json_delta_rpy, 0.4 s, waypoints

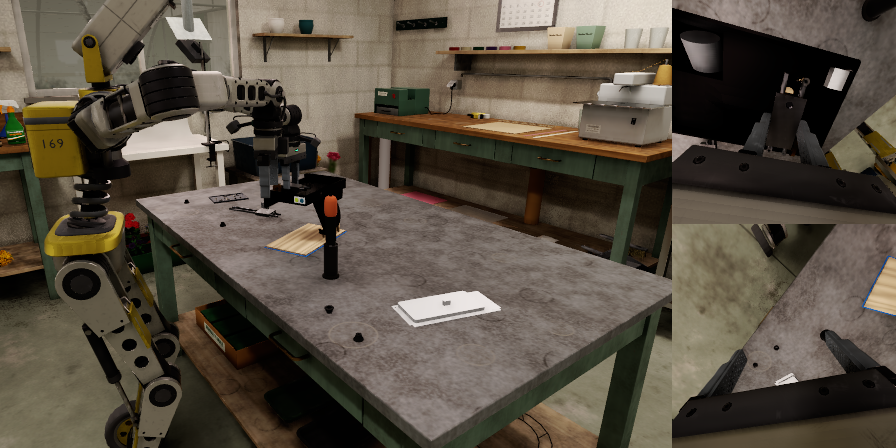R 399 -259 1052, -1 0 -100, 34 94 0, 110. L 529 97 963, 0 0 -100, -73 -68 0, 37. Base. Camera 202 -1365 1336, 29 90 -32, 95 -31 0

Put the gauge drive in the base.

{"right": {"position": {"x": -0.2, "y": -0.4, "z": 0.0}}, "left": {"position": {"x": -0.1, "y": 4.5, "z": -19.3}, "rotation": {"roll": 0.0, "pitch": 0.0, "yaw": -0.2}, "grip": 0.24}, "base": {"forward": 0.1, "left": 0.1, "turn_left": 0.0}}
